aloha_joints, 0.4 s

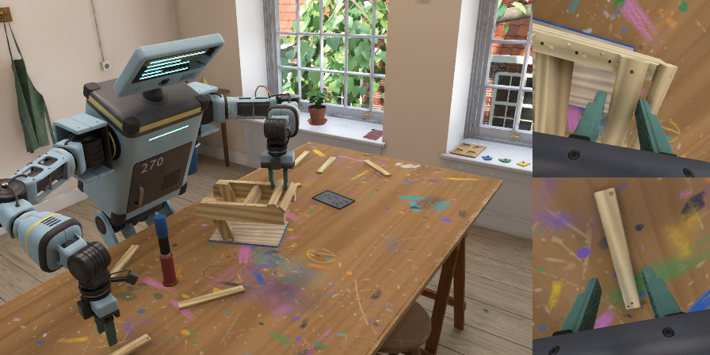R joints 110 72 -100 83 -90 75 -69, 488 -533 83, 0 0 -100, 98 -17 0, 50. L joints 111 49 -84 116 88 -93 3, 452 213 175, 0 0 -100, 90 44 0, 36. Torso joints 414. Base. Camera 1383 -965 868, -59 70 -40, 78 62 -6
[1.933, 0.852, -1.474, 2.016, 1.528, -1.620, 0.046, 0.32, 1.928, 1.254, -1.740, 1.441, -1.569, 1.312, -1.206, 0.45, 0.414, 0.000, 0.000, 0.000]

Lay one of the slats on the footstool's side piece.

[1.938, 0.859, -1.479, 2.045, 1.491, -1.618, 0.060, 0.28, 1.928, 1.255, -1.740, 1.442, -1.569, 1.313, -1.206, 0.45, 0.414, 0.000, 0.000, 0.000]
